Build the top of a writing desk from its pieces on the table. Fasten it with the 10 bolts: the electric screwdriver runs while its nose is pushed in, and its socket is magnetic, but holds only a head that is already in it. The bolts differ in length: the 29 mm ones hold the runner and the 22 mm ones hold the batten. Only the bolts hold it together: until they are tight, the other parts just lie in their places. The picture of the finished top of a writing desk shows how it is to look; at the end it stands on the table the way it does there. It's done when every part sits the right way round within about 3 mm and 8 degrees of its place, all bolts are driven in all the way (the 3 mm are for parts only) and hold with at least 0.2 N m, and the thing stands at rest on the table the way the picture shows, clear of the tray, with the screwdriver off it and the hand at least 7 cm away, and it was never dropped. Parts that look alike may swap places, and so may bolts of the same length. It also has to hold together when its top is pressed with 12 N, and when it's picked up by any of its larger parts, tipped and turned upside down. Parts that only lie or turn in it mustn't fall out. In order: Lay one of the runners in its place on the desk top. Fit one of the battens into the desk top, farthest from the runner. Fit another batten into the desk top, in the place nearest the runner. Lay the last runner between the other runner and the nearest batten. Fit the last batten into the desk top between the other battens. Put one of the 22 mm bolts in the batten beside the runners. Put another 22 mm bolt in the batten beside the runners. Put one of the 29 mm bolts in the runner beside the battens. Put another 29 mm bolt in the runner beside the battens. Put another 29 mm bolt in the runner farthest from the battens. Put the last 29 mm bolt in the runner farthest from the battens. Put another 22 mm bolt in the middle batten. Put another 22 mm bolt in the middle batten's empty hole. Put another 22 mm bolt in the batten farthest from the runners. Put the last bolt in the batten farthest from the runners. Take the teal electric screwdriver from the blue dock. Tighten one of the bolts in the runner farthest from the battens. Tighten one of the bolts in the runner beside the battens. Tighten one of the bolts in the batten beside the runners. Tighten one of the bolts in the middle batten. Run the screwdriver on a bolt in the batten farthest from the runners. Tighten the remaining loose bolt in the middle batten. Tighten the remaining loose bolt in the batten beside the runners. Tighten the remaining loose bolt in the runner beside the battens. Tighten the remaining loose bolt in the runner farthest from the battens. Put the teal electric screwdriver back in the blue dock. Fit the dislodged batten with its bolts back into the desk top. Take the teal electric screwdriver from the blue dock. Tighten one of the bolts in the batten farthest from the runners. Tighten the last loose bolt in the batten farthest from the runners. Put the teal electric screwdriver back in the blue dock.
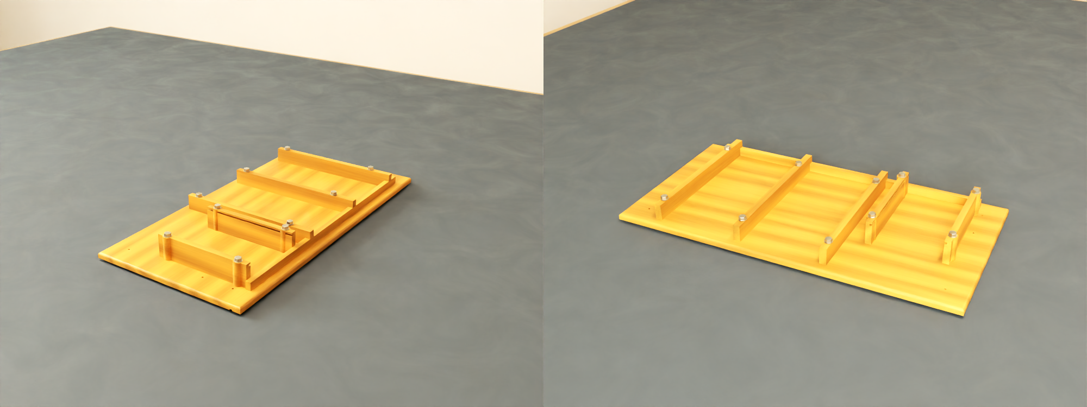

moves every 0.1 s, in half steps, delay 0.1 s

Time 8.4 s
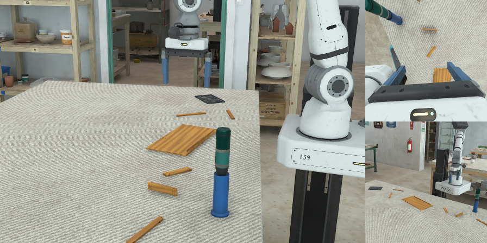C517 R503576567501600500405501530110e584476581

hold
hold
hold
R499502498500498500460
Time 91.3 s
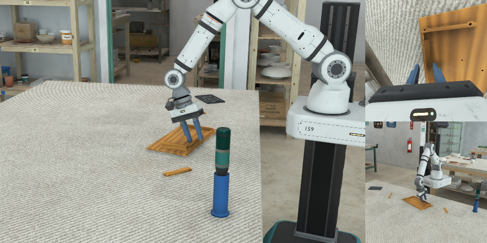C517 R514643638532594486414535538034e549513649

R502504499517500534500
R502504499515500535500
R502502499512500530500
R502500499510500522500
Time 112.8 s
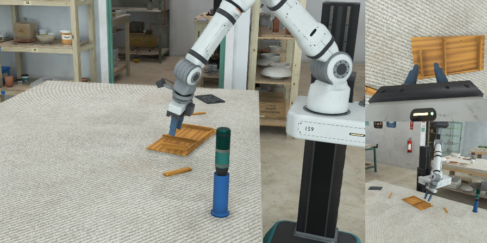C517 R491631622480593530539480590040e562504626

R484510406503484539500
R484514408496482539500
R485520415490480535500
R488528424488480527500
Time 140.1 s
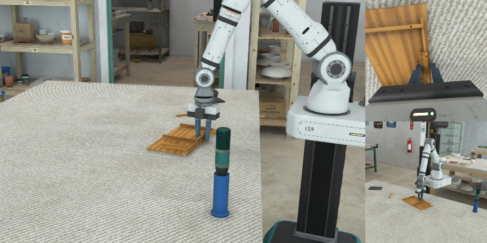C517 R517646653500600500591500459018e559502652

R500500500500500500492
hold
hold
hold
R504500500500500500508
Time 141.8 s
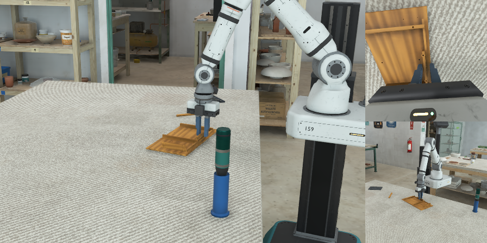C517 R516643653499600500591501459019e561500652

R500500500500500500493
hold
hold
hold
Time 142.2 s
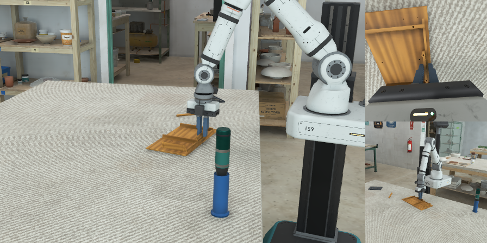C517 R516643653499600500591501459012e561500652

hold
hold
hold
R501500502
R501500502500500500488
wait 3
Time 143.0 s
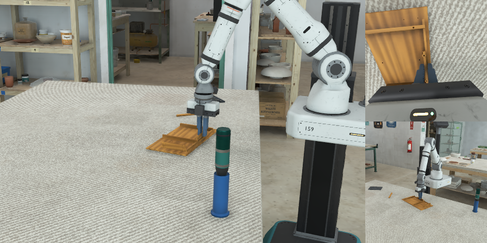C517 R516643654499600500591501459006e561500652

hold
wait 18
R503496498
R503490498
R503482496499496498500
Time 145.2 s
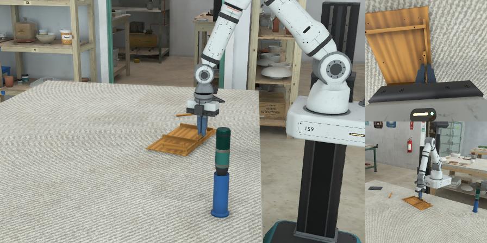C517 R516643654499600500591501459004e561500652

R503478496500490500500
R501476497499478498500
R496478497500468500500
R494486497500454500500
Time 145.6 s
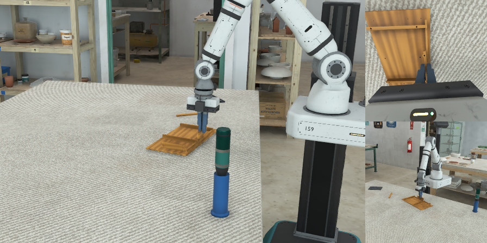C517 R516639653499600500594501467004e564498651

R492492493500442500500
R490496494500436500500
R490496494500434500500
R491496491500432500500
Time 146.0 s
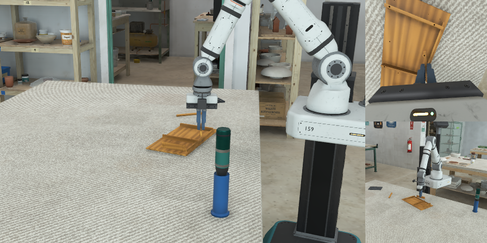C517 R514637651499600500600501506004e565497651

R491496491500432500500
R489498492503432501500
R490498494501432502500
R492498493500432500500
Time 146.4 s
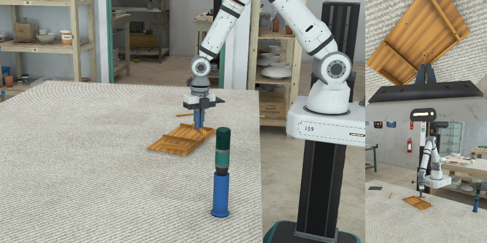C517 R512636649499600500581501558004e564497650

R492500493500434500500
R492500493502432499500
R492500493502432499500
R492500493500432500500
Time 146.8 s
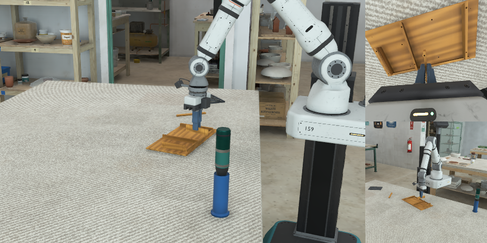C517 R511636647499600500543500590004e564498649

R490500494500432500500
R490498494500432500500
R490498494500434500500
R491500491500434500500
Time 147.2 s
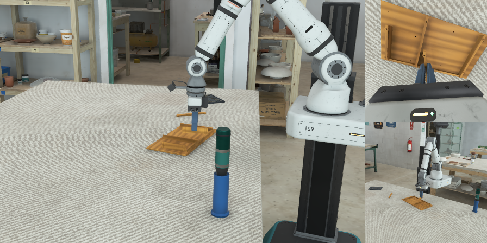C517 R510636646500600500500500600004e563499648

R491500491500432500500
R491500491502432499500
R492500493502432499500
R492500493500432500500
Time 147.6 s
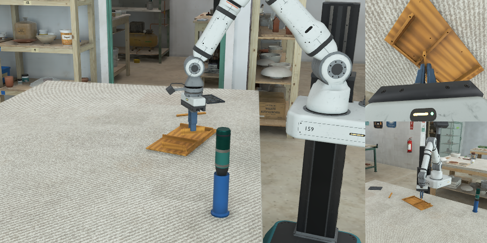C517 R509636644500600500447500585004e562500647

R490500494500432500500
R489500492500432500500
R489500492500432500500
R491500491500432500500
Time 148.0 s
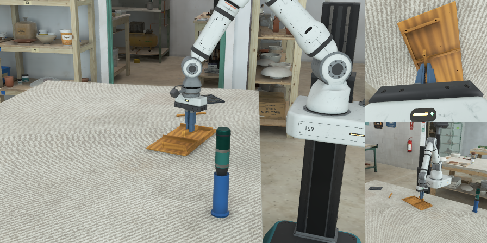C517 R507636643500600500416500554004e561500647

R492500493500432500500
R492498493500434500500
R492498493500434500500
R492500493500432500500
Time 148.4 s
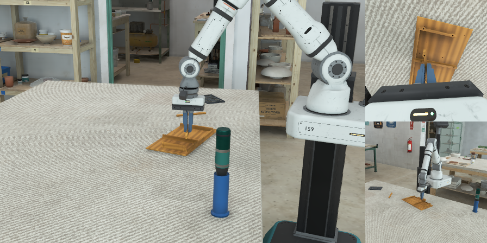C517 R505636642500600500400500501004e560501646

R491502491500432500500
R491502491500432500500
R492502493500432500500
R490500494500432500500
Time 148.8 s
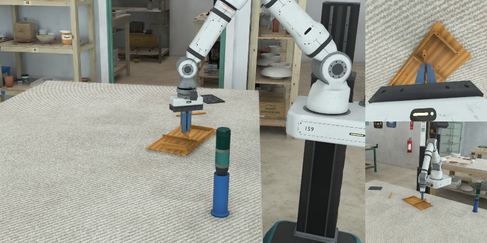C517 R503636641500600501409500458004e559502645

R490500494500432500500
R493500495500438500500
R493500495501446502500
R494500494501460502500
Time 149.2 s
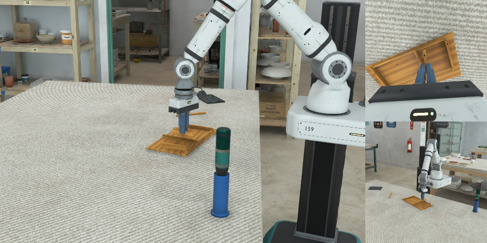C517 R501636641500600501439501420004e558503644

R495502496500472500500
R499500498500484500500
R500500500
hold
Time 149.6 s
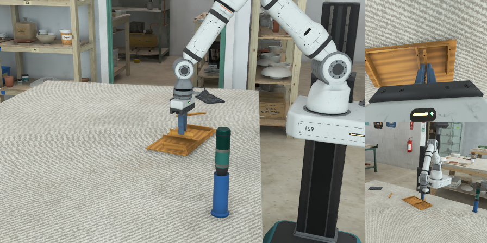C517 R500637640499600501459501409004e558504644

hold
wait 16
R500500500
R500506500
R500512500499500498500
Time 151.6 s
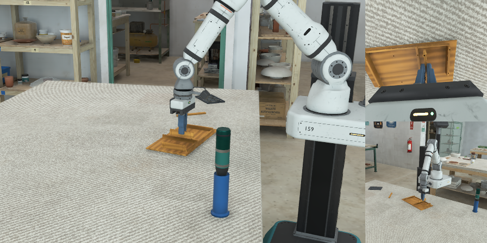C517 R500637640499600501459501409004e558504644

R500520500
R500522500
R500520500
R500514500
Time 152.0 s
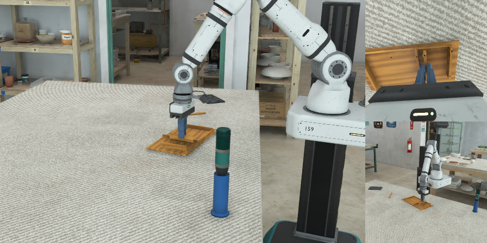C517 R500641640500600501459501409004e555507644

R500510500
hold
R502502499
R502502499
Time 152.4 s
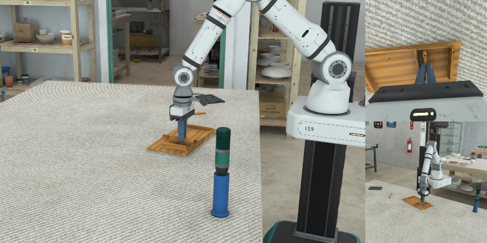C517 R500643640500600501459501409004e554507643

hold
R500502500
hold
hold
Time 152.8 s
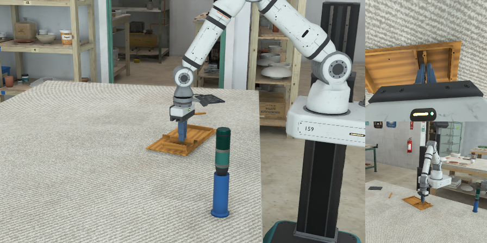C517 R500643640500600501459501409004e554508643

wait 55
R500500500500500500514
R500500500500500500508
hold
hold
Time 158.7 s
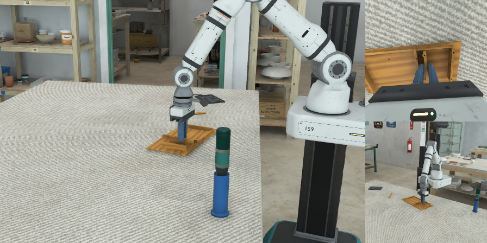C517 R500643640500600501459501409015e554508643

R500496500
R500488500
R502482499
R502480499
